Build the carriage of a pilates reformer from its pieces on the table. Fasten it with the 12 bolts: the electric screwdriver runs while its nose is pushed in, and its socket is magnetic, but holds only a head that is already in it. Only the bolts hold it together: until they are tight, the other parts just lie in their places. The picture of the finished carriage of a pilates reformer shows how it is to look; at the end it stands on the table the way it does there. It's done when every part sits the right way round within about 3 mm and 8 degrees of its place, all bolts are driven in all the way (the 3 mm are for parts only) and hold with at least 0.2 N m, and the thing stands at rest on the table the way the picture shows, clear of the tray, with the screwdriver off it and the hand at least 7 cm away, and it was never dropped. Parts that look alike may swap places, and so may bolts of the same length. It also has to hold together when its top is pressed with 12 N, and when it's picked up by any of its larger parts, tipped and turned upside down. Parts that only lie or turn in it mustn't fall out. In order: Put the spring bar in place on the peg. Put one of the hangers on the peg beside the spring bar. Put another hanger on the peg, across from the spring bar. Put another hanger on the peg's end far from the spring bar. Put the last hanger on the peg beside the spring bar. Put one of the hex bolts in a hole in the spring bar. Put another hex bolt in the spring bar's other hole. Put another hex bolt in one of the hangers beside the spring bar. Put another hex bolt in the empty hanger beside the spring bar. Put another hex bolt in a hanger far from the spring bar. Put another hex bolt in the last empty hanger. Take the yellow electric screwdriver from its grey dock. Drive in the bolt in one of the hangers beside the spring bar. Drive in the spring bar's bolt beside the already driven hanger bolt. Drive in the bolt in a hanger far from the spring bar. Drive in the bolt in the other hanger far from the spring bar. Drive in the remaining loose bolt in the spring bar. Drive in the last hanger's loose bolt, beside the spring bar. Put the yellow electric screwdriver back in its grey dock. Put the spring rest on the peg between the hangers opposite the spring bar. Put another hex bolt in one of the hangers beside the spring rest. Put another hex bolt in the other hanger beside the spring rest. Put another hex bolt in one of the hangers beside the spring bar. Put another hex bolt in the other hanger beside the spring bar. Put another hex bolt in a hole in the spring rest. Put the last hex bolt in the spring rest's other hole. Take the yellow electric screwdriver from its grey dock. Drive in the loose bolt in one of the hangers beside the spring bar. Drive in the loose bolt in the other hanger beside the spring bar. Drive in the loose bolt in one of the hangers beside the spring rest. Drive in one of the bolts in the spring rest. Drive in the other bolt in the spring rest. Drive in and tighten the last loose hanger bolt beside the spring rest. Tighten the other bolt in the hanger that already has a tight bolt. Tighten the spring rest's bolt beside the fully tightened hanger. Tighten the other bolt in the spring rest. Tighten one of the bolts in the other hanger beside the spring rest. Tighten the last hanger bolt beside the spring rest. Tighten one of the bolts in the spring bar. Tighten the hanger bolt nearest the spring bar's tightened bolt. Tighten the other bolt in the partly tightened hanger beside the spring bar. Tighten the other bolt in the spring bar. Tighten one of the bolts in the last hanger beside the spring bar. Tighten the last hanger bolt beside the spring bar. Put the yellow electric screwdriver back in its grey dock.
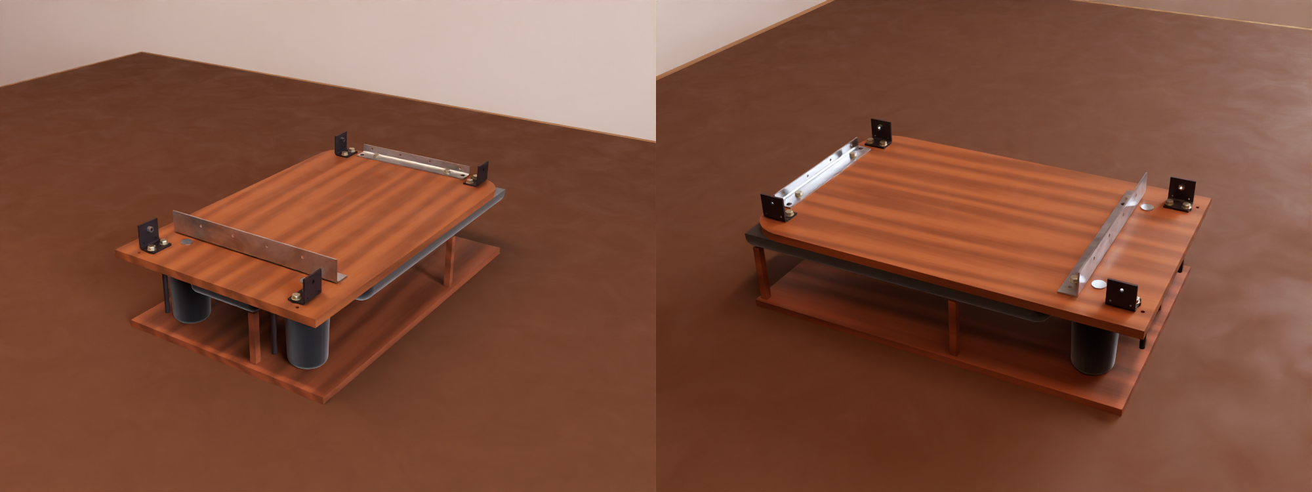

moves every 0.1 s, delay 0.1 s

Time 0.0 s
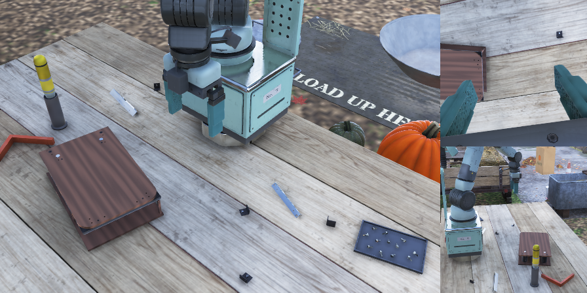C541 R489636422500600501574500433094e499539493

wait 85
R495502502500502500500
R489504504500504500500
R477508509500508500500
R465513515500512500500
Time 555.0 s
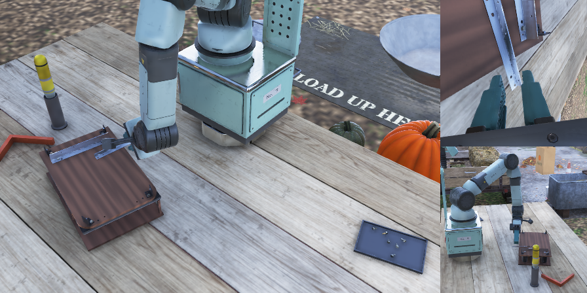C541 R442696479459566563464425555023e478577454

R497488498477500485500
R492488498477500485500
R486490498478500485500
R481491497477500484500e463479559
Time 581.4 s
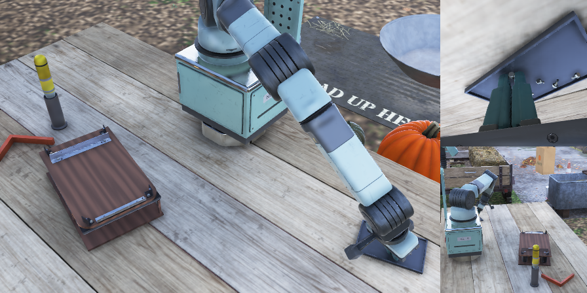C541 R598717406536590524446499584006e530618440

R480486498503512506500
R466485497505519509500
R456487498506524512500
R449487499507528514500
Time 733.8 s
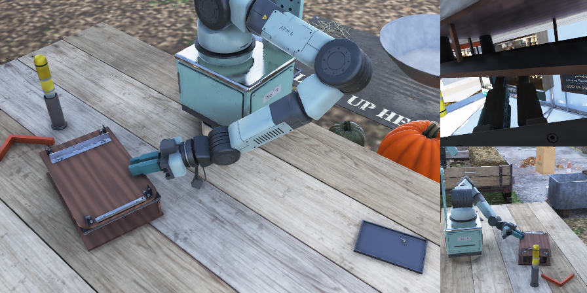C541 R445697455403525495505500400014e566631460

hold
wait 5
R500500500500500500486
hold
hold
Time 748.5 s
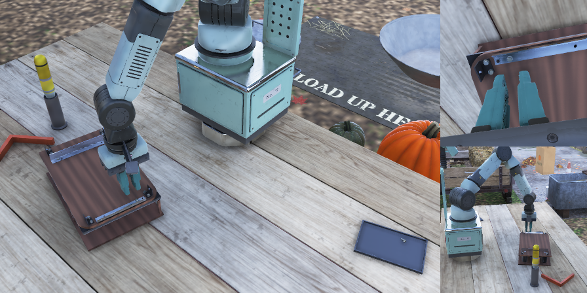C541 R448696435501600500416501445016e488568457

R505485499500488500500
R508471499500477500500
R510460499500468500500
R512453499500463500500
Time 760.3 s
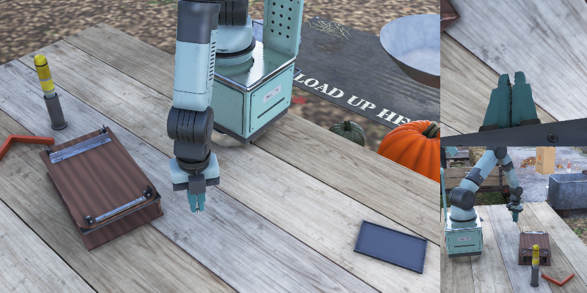C541 R485694420500600501599500512006e496564459

R459495531501542500500
R462497533501542500500
R464499535500541500500
R464502536500541500500
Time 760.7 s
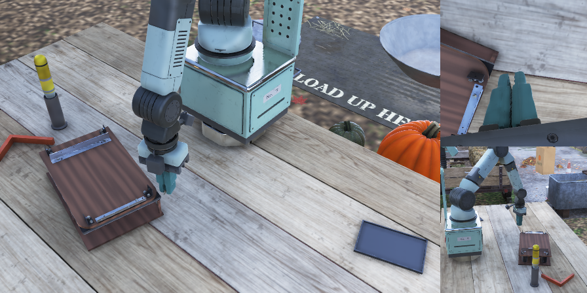C541 R469692433500600501589500455006e489560464

R465506538500542500500e479500507
R470510539500540500500
R475514536500536501500
R482515527500528500500
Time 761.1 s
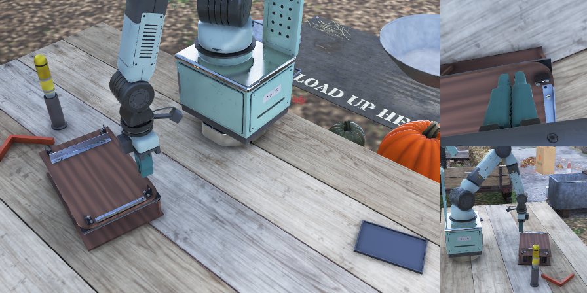C541 R455694448501600501549500413006e480560467

R489515517500518500500
R495512507500508500500
R499508502
R500504500500500500514
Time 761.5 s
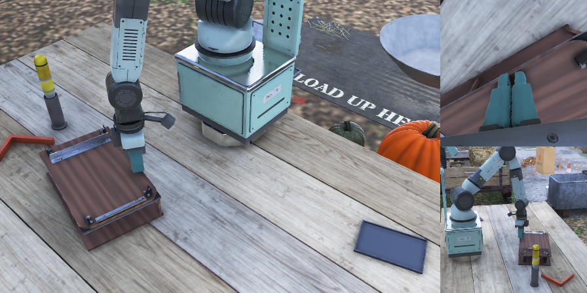C541 R449700456501600500522500403006e471563468

R500501500500500500508
hold
hold
R500500499
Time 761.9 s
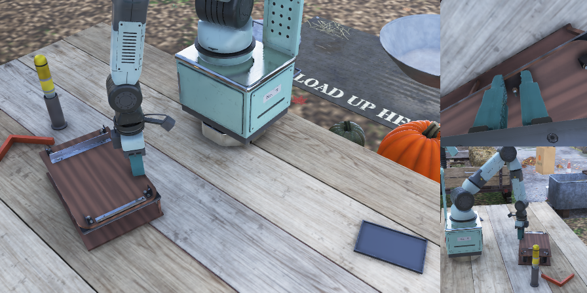C541 R449701456501600500522500402014e470564468

R497500499
R494500499
R490499498500499500500
R488498497
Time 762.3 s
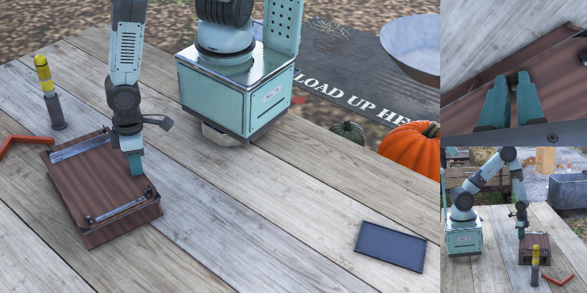C541 R448701456501600500522500402014e470564468

R488498497
R491499497
R495500498
R498500499
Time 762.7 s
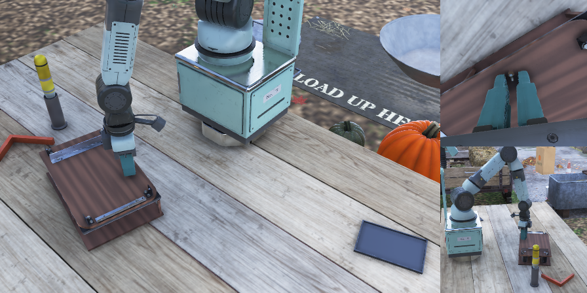C541 R444700454501600500523500403014e469565467

hold
hold
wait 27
R500500500500500501500
R500499500499500504500
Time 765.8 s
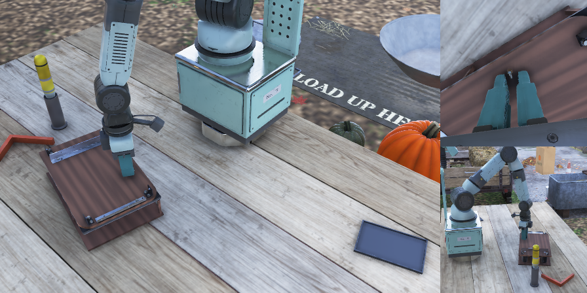C541 R443700454501600500523500403014e469565467

R500499500498500509500
R501499501496500516500
R501498501495500522500
R501497502494500525500
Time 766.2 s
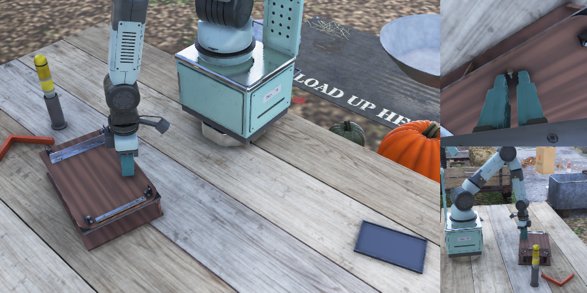C541 R443700454489599498523500403014e471563468

R501497501494500526500
R502497501494501526500
R502497500494500527500
R501498500494500527500
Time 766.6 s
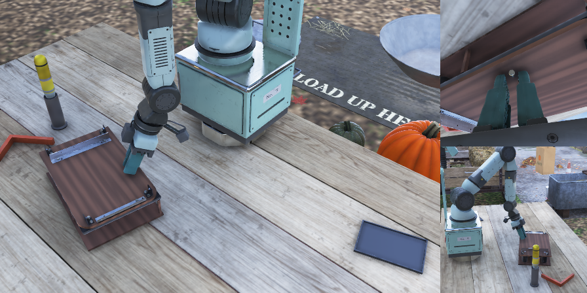C541 R444699455455589490522500402014e476565463

R502498499494500527500
R502498499494500527500
R502498500494500526500
R501498501494500524500
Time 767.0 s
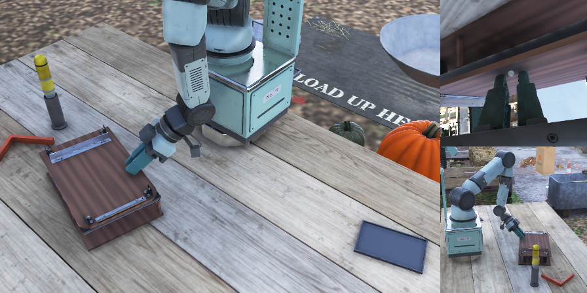C541 R444698455426565483522500402014e488580449

R501499500495500520500
R502500500496500517500
R502501501497500515500
R502501501498500512500
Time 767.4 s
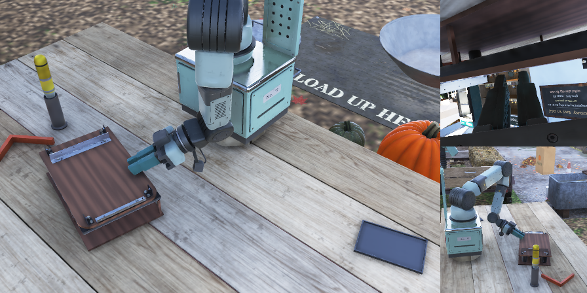C541 R445697455410539480522500402014e500597440

R501501500498500509500
R500500500498500506500
R500500500499500504500
R500500500
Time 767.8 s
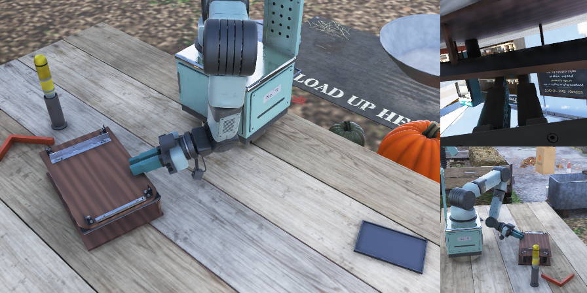C541 R445697455406526478522500402014e506607438

hold
hold
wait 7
R500500500500500500486
hold
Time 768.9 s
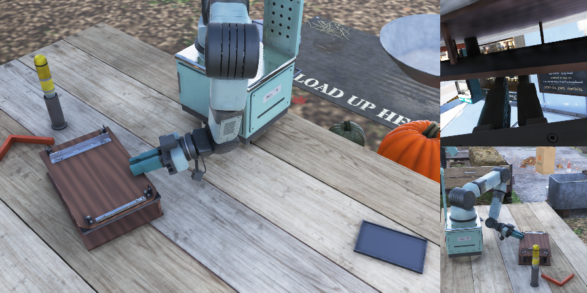C541 R445697455405524479522500402014e506608437

hold
hold
hold
R500499501500500499500
R500498501501500497500
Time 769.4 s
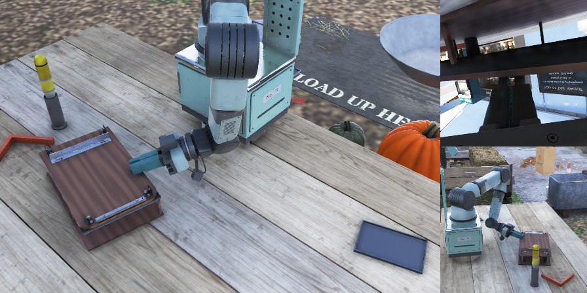C541 R445697455405524479522500402006e506608437

R500497500502500491500
R499496500504500483500e474455512
R498496499506500475500
R497496499507500469500
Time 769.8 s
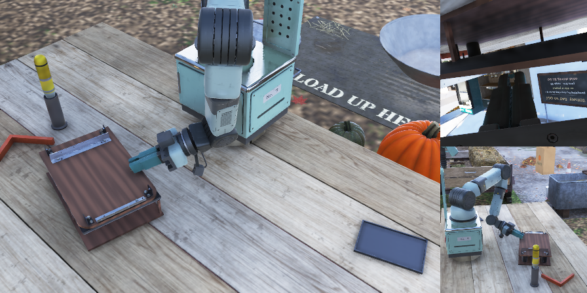C541 R445696455409537479522500402006e502599440

R498497499508500466500
R499498500508500466500
R499498500508500465500
R498498500508500466500
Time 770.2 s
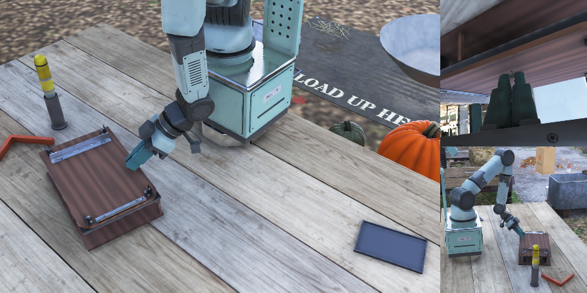C541 R445695455435574486522501402006e484571456

R497497500508500465500
R498498499507501466500
R497497495505505470500
R495496489503511476500e511512482
